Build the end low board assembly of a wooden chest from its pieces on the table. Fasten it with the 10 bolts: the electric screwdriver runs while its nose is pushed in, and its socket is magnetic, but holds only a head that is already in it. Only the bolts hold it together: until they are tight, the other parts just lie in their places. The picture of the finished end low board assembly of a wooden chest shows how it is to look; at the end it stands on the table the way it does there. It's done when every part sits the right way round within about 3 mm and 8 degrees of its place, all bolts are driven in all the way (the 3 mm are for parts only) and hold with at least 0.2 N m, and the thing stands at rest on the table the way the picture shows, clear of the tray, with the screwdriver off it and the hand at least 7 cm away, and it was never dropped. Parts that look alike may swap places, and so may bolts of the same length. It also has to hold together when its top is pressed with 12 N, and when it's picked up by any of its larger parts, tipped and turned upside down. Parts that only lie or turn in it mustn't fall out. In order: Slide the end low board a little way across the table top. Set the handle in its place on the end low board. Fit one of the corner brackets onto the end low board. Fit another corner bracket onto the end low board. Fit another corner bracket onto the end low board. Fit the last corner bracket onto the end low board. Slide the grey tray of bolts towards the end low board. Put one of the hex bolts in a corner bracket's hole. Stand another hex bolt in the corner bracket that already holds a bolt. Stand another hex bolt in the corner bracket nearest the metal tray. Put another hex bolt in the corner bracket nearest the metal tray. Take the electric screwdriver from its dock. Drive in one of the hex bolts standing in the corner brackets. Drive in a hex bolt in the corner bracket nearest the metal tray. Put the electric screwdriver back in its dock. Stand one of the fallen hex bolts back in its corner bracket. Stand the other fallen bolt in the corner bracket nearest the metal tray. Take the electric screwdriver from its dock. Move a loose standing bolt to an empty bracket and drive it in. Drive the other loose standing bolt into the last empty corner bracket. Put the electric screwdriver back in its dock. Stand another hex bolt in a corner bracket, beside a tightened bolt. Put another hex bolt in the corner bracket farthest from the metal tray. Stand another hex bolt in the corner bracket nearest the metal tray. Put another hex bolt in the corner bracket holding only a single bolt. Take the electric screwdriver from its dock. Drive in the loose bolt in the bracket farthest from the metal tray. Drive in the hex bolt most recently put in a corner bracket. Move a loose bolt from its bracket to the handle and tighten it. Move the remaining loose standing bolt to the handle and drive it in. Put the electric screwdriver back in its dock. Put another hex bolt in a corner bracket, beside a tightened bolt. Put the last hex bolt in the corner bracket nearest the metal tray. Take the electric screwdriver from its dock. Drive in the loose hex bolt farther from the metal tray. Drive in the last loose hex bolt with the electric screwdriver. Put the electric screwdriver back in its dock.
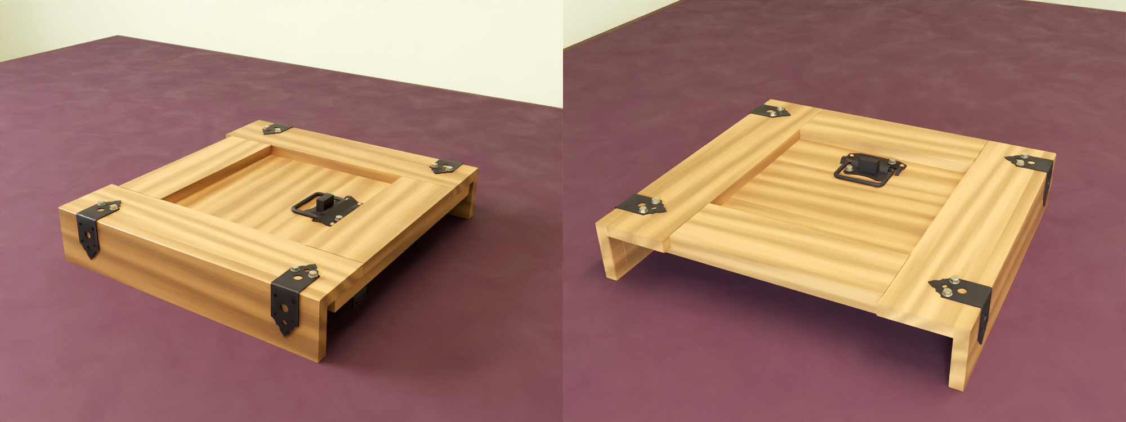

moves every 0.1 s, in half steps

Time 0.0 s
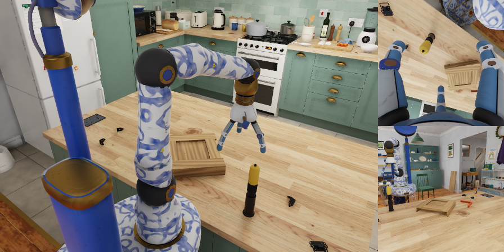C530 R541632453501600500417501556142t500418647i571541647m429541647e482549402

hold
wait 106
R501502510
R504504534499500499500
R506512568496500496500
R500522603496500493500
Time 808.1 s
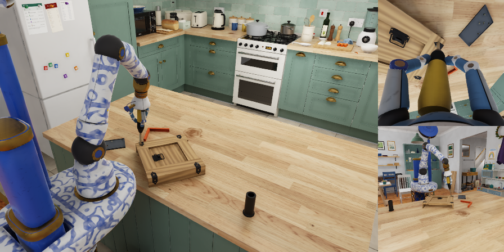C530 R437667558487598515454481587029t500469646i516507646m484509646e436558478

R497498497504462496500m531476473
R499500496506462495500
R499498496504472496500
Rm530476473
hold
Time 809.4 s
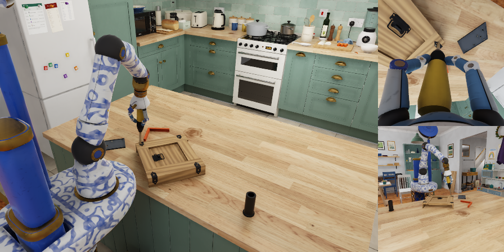C530 R436665556487598514434480573029t500469646i516507646m484509646e437557477

R490490512490500493500
R485492516489500488500
R484492518488500487500
R484490515486500488500
R484490515488500490500
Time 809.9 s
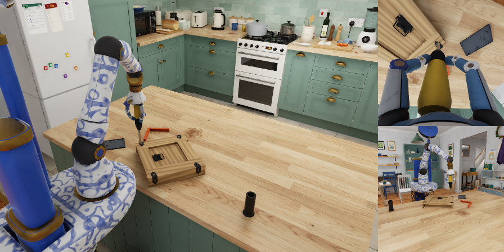C530 R432664560497600503433496574029t500469646i516507646m484509646e434559483

R488492511492500491500
R494494505
hold
hold
hold
hold
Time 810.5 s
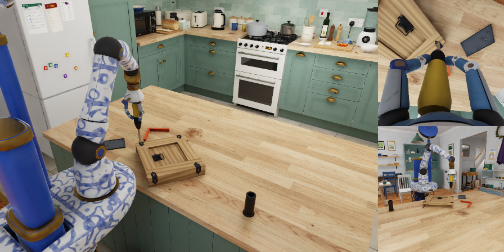C530 R431664561500600500433499574029t500469646i516507646m484509646e432561486

R501498499501504499500m530475473
R504498502501512499500
R504496504500522500500
R505496506500530500500
R507498507500534500500
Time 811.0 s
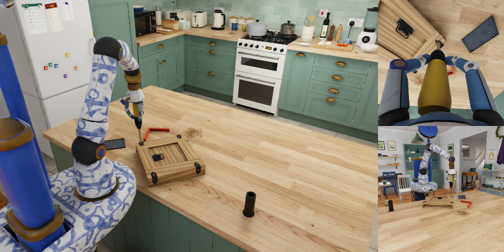C530 R433664563500600501445499583029t500469646i516507646m484508646e432561486

R508498509500538500500
R508498509500538500500
R507496507500534500500
R505496506501528499500
R506496503501522499500
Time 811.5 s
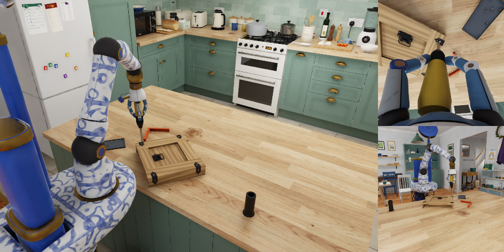C530 R436664565500600501472499596029t500469646i516507646m484508646e431561488

R503496503500514500500
hold
R501498499
hold
hold
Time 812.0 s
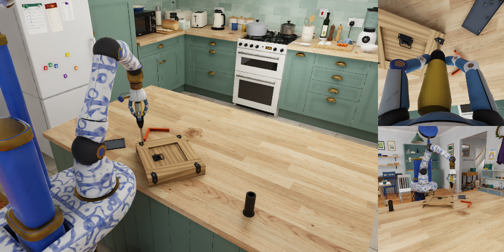C530 R436664566501600501480499598029t500469646i516507646m484508646e431562489

hold
hold
hold
hold
hold
Ri473478476
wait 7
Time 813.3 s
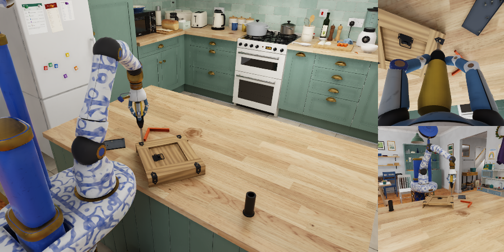C530 R436664566501600501480499598029t500469646i516507646m484508646e431562489

hold
hold
Ri472478477
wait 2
R503496494500502500500
R511496473500508500500
R522496447500514500500
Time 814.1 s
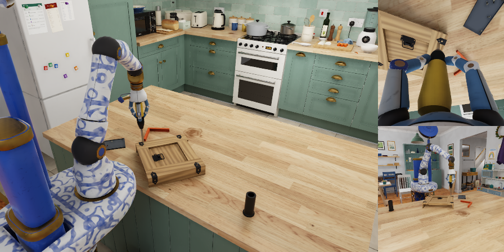C530 R438664562501600501484499599029t500469646i516507646m484508646e431561487

R534494425500518500500
R541494412500522500500
R546494405499524501500
R546494403497526500500
R547496404497524500500
